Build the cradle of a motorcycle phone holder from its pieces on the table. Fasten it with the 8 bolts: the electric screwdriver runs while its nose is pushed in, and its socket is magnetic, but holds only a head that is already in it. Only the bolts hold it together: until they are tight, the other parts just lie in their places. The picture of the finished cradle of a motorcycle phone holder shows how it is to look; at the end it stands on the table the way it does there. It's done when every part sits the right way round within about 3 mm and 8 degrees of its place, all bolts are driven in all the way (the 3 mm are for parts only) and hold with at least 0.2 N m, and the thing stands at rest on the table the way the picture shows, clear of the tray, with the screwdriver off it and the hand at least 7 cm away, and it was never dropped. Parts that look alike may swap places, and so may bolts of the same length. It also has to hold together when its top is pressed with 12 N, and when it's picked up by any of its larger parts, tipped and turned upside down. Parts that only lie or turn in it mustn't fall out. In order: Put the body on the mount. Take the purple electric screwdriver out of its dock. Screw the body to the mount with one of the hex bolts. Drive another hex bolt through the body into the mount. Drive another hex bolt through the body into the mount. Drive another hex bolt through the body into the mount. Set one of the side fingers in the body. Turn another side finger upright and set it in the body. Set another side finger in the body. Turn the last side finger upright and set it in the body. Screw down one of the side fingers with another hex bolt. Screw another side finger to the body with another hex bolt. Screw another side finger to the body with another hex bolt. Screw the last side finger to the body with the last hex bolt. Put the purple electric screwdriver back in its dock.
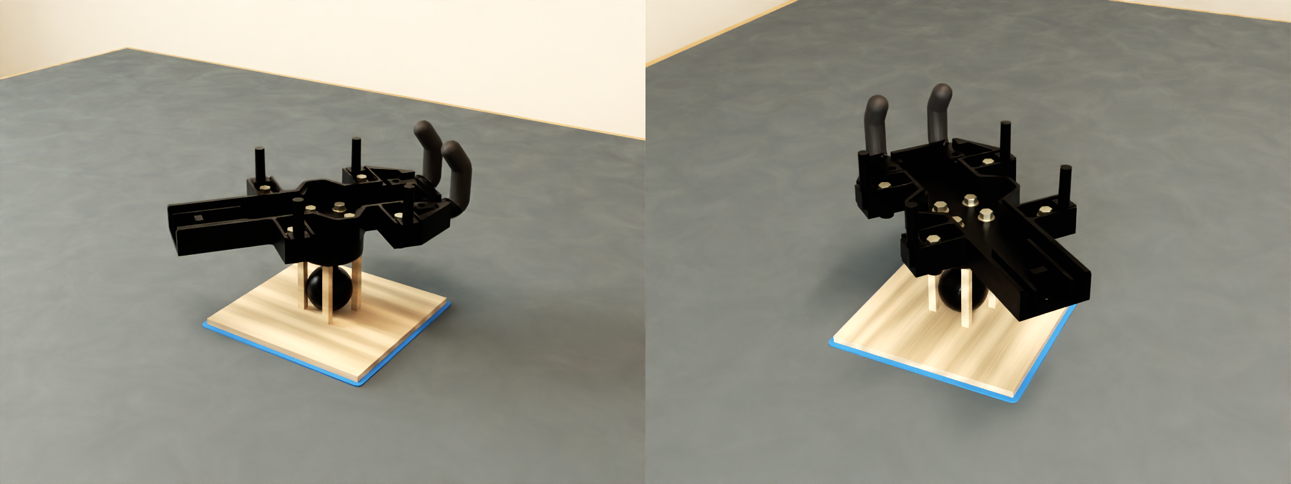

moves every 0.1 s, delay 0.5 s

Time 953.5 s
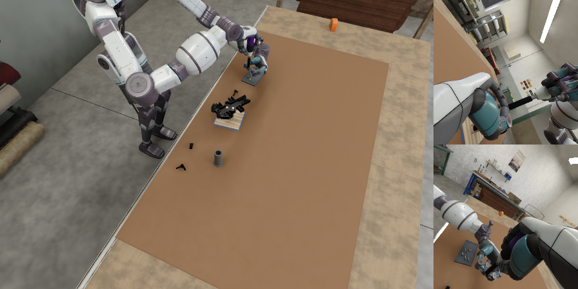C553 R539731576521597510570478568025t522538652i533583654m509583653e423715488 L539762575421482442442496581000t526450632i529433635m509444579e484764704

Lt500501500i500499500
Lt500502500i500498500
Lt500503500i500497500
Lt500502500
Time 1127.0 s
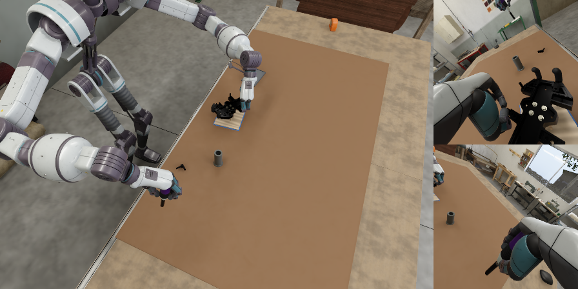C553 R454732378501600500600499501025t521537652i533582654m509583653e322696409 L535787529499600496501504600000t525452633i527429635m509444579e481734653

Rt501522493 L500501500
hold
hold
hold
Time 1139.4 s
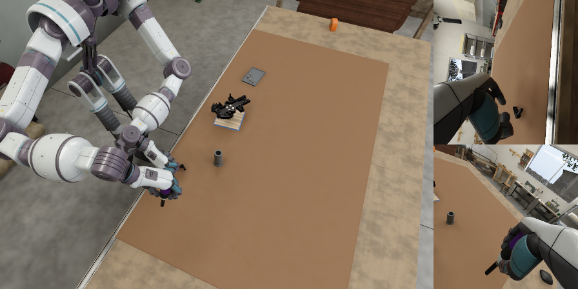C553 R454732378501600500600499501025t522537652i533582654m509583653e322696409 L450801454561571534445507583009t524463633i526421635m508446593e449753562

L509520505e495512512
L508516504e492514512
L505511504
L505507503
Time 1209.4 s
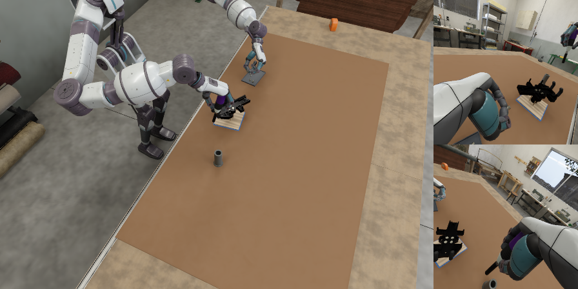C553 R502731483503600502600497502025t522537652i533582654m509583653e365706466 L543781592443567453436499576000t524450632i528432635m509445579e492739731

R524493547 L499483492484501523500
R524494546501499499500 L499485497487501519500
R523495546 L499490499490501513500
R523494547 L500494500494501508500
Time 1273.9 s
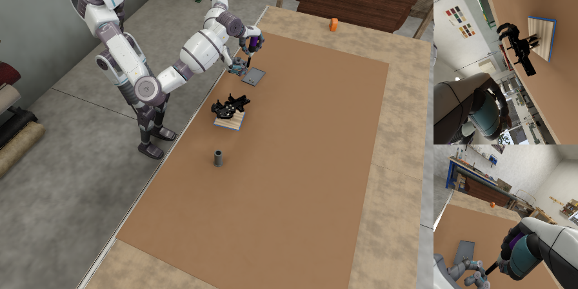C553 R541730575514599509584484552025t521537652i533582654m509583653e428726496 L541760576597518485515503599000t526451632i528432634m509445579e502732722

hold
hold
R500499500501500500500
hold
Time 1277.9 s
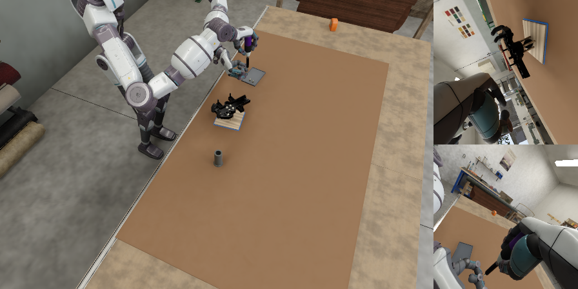C553 R537731576528595510575472560025t521537652i533582654m509583653e419731492 L541766576597518485515503599002t524458633i527425635m509445593e500734722

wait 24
L500502500
L500506500
R500498500499500500500t502523492 L500511501500500501500
R499497499499501501500 L500516503500499504500
R497496495499502502500 L500520507500498508500
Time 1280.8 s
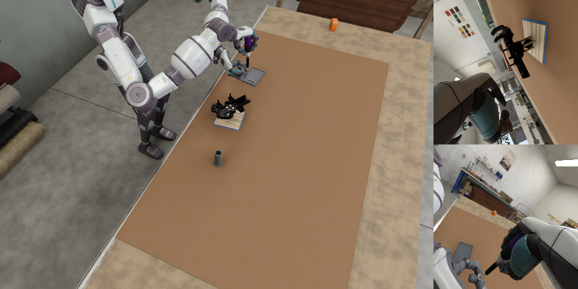C553 R537731576528595510575472560025t521537652i533582654m509583654e419731492 L541766576597518485515503599002t524458633i527425635m509445593e500734722

R493499489499503503500 L502521511501497514500e502495505
R489503481498504505500 L504518516501495520500
R484509473497505506500 L505513520501494525500
R482512467497505507500 L506510523501493529500e509472513
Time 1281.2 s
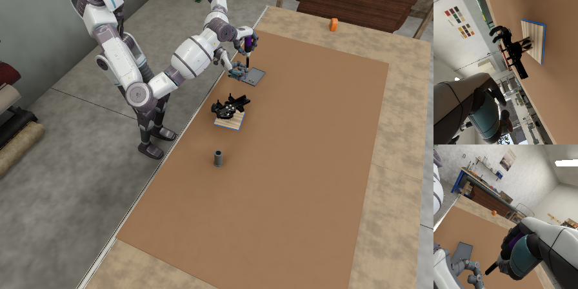C553 R537731576528596510575472561025t521537652i533582654m509583654e419730492 L541769576597518485515503599002t524458633i527425635m509445593e500735722

R479517466497505507500 L507509523501492531500
R481520469497505506500 L508509523502492531500
R484523475498504505500 L507510524501492531500
R489523482498503503500 L508509524500490529500
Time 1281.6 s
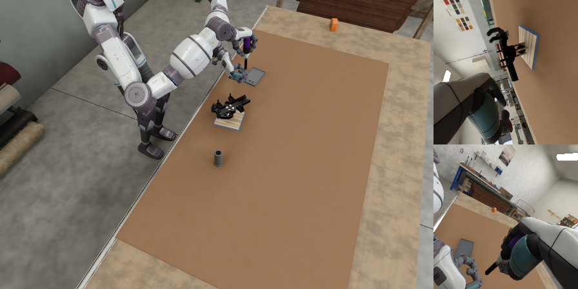C553 R534731571524597507578477558025t521537652i533582654m509583654e417729490 L542778580593536489509505599002t524458633i527425635m509445593e500734724

R493525490499501502500 L508509523498487525500
R496526496 L508510522496482520500e498493508
R499524499 L507511522495477514500
R500519500 L506510521494474510500
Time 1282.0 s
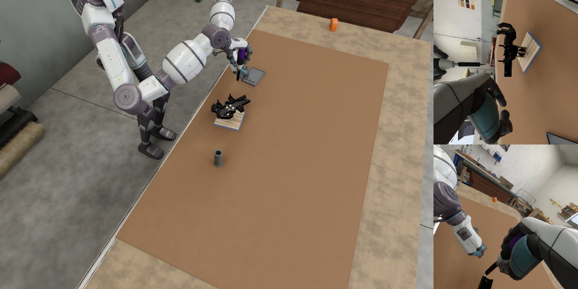C553 R526738558515599501584486553025t521537652i533582654m509583654e407728485 L543783590571570499497505600002t524458633i527425635m509445593e503723729

R500514500 L505511522493472507500
R499507500 L505510522493470505500
L505511522494470504500e490516504
L505511521494470504500
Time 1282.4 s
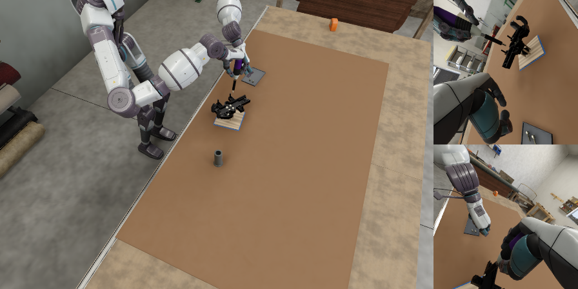C553 R522749552512599500585490551025t521537652i533582654m509583654e401730483 L545788600542590506477504597002t524458633i527425635m509445593e503717733

L506510521494470504500
L505511520494470504500
R500499500 L504511518494470504500e494515496
L503512515494470504500
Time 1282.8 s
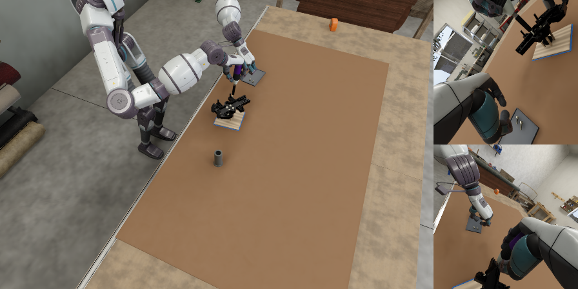C553 R522755552512599500585490551025t521537652i533582654m509583654e399733484 L547792608528595510445507583002t524458633i527425635m509445593e499723737

L503512510494470504500
L502514506494471504500
L502513503495474504500e498517483
L501510500496480503500
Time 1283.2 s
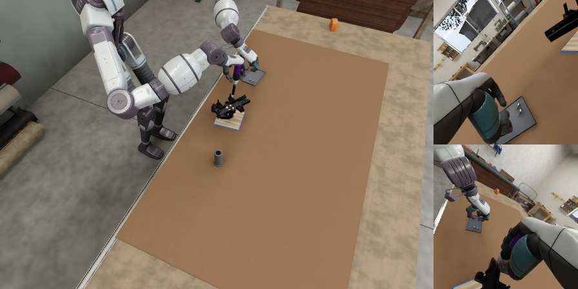C553 R522755552512599500585490551025t521537652i533582654m509583654e399733484 L549797618515598510412508547002t524458633i527425635m509445593e495729737

L501506499498486501500
L499506499499492501500
L500502500500496500500
L500500500
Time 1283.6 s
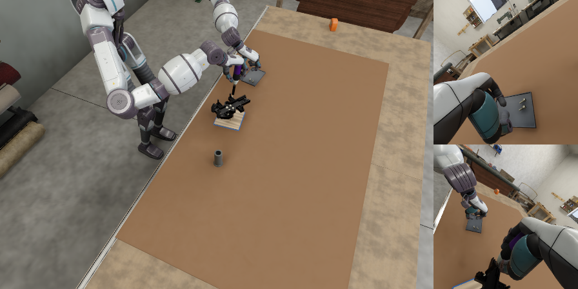C553 R522755552512599499585490551025t521537652i533582654m509583654e399733484 L549803622504600504400504507002t524458633i527425635m509445593e492736734

hold
hold
hold
hold
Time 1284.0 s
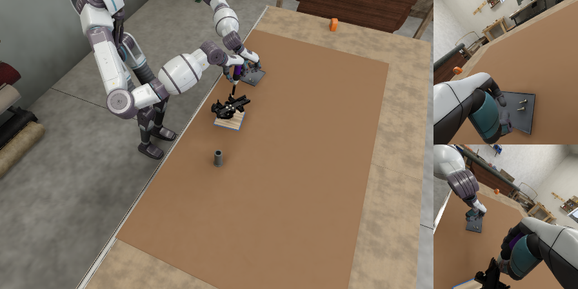C553 R522755552512599500585490551025t521537652i533582654m509583654e399733484 L550806622500600500401500484002t524458633i527425635m509445593e492741729

hold
hold
hold
hold
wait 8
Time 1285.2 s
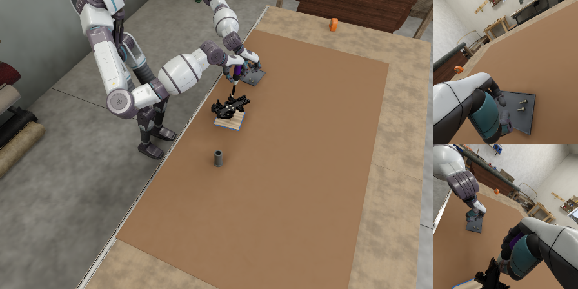C553 R522755552512599499585490551025t521537652i533582654m509583654e399733484 L550806622500600500401500483002t524458633i527425635m509445593e492741729

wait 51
R499501500
R498503500
R497504500
R497504499
R498505499
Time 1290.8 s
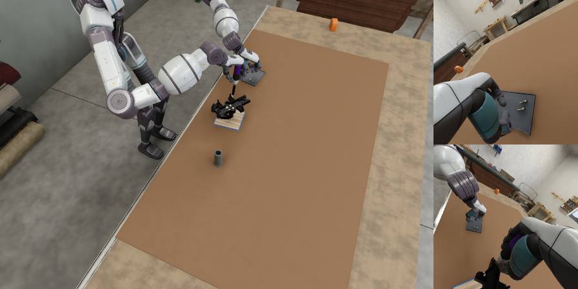C553 R522755552512599499585490551025t521537652i533582654m509583654e399733484 L550806622500600500401500483002t524458633i527425635m509445593e492741729

R499506500
R499504500
R500502500
R500500500
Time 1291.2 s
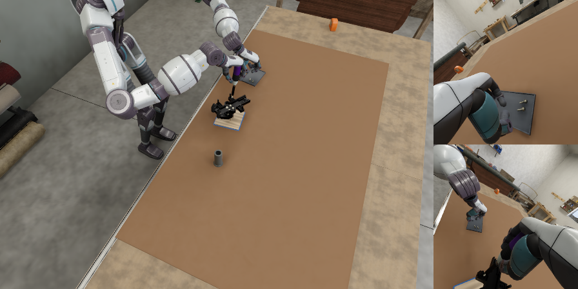C553 R522757552512599500585490551025t521537652i533582654m509583654e398734484 L550806622500600500401500483002t524458633i527425635m509445593e492741729

R500501500
R500500500e501497498
R501500500
R500499500
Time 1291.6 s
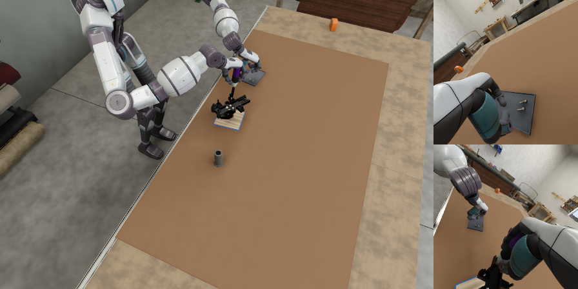C553 R521759552512599499585490551025t521537652i533582654m509583654e397735484 L550806622500600500401500483002t524458633i527425635m509445593e492741729

hold
hold
hold
hold
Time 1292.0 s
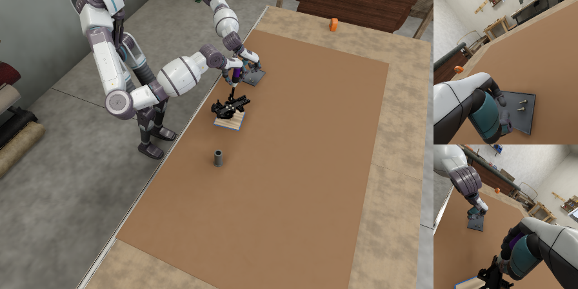C553 R521760552512599499585490551025t521537652i533582654m509583654e397734484 L550806622500600500401500483002t524458633i527425635m509445593e492741729

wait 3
R501500501
R502500501
R501500502
R499499501500500499500
R497499501
R497499500501500499500
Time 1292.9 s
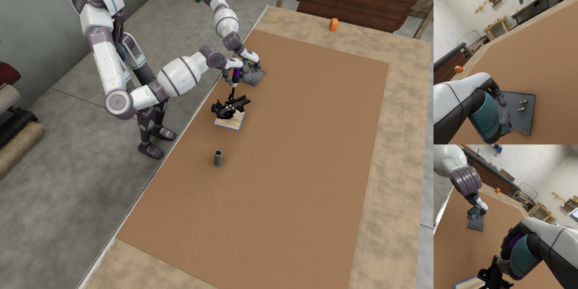C553 R521760552512599499585490551025t521537652i533582654m509583654e397734484 L550806622500600500401500483002t524458633i527425635m509445593e492741729

R498499499
R499499497501500499500
hold
R500499498
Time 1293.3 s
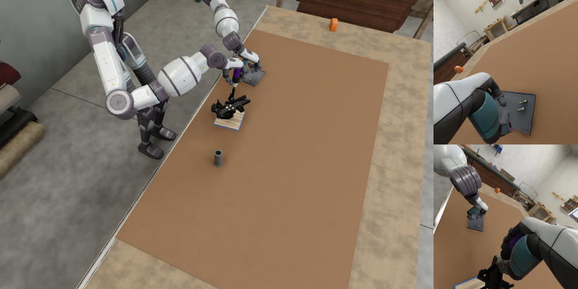C553 R522760552512599499585490551025t521537652i533582654m509583653e397734484 L550806622500600500401500483002t524458633i527425635m509445593e492741729

R500498499501500499500
hold
R500499501
R500499501500500499500
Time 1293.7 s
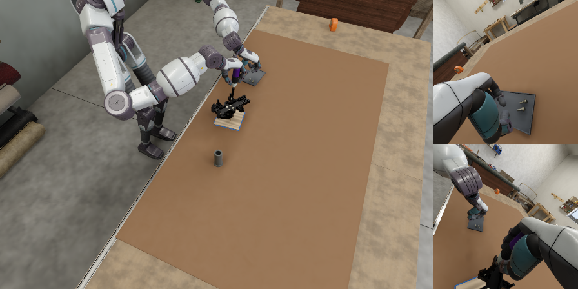C553 R521760552513599500585488551025t521537652i533582654m509583654e396735484 L550806622500600500401500483002t524458633i527425635m509445593e492741729

R499499501501501498500
R497499499501501497500
R495500497502500497500
R495500497502499497500
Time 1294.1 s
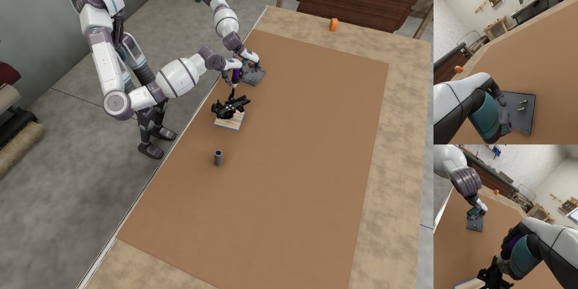C553 R521760551514599501585487551025t521537652i533582654m509583654e395735483 L550806622500600500401500483002t524458633i527425635m509445593e492741729

R495500497503500497500
R495501496503500496500
R495502497502500496500
R497502498
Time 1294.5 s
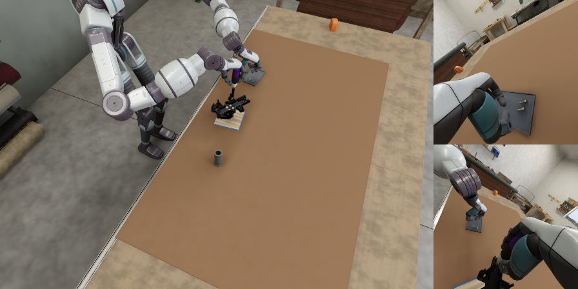C553 R521760552516599502585485550025t521537652i533582654m509583653e393735483 L550806622500600500401500483002t524458633i527425635m509445593e492741729

R499503500
R500503500
R500502501
R499500500
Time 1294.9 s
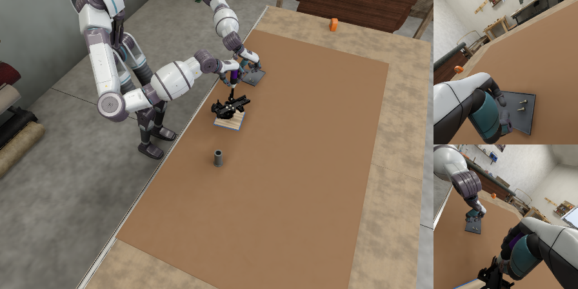C553 R519760550521598505584479550025t521537652i533582654m509583653e388736482 L550806622500600500401500483002t524458633i527425635m509445593e492741729

hold
hold
hold
hold
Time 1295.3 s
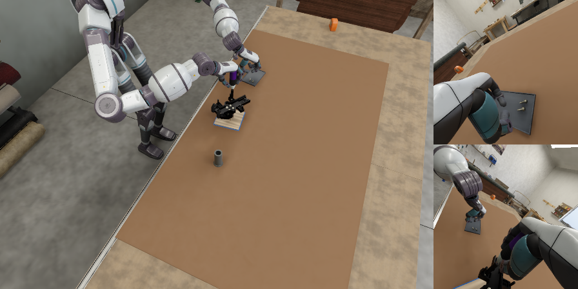C553 R518762550523597506584477550025t521537652i533582654m509583653e386737482 L550806622500600500401500483002t524458633i527425635m509445593e492741729

R500499500
hold
hold
hold
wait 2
